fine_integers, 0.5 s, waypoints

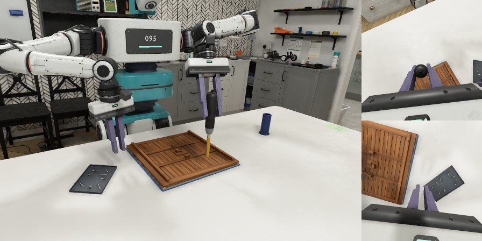R 380 -222 81, 2 9 -100, 14 -99 -8, 15. L 551 19 221, 46 -14 -87, -29 -96 0, 34. Base. Camera 1107 -431 457, -80 49 -35, 51 86 3
38033,-22249,8150,-30501,-2101,-358,1453,55077,1891,22119,29440,-4388,7622,3425,0,0,0

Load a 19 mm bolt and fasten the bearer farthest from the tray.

37537,-24523,7759,-29087,8677,187,1452,55071,1878,22181,29453,-4362,7645,44,-46,-6,0
